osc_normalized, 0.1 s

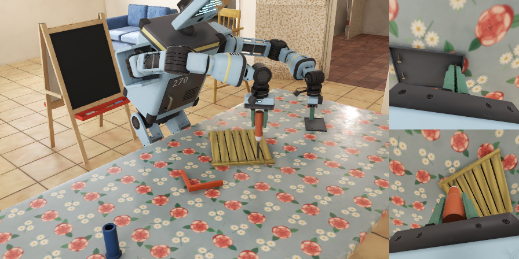R 594 -79 174, 0 1 -100, -86 -50 0, 34. L 544 436 17, 2 1 -100, -47 88 0, 2. Base. Camera 1414 -1212 810, -66 62 -43, 70 71 -4

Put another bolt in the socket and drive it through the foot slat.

[-0.003, -0.001, -0.001, 0.000, 0.000, 0.000, 1.00, -0.001, -0.018, 0.039, -0.009, 0.003, 0.007, 0.90, 0.000, 0.000, 0.000]
